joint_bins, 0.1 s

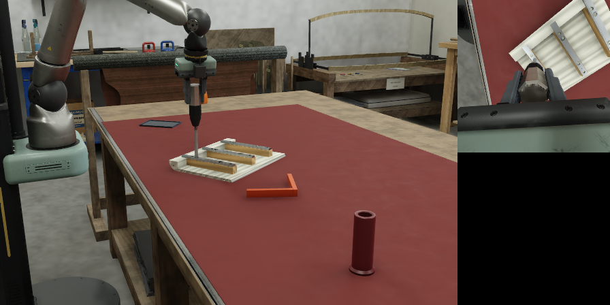R joints 49 20 15 98 4 69 -128, 436 -260 215, 0 19 -98, 100 3 0, 34. Torso joints 430. Base. Camera -37 -1747 496, 35 90 -28, 93 -37 -2

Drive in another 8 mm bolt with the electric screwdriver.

128 128 128 128 128 128 128 0 128 128 128 128
